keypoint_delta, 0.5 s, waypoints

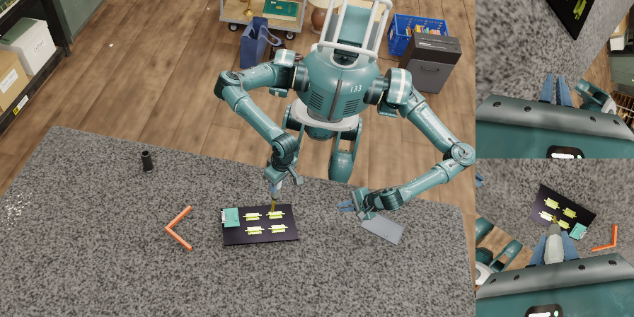R 166 1086 741, 0 100 0, -70 0 -71, 27. L 430 1266 774, -57 76 32, -32 -56 76, 8. Base. Camera 1359, 3 79 62, 100 -3 0

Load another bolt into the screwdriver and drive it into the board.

R424544474481499479518499518 L551500503550540485593530520
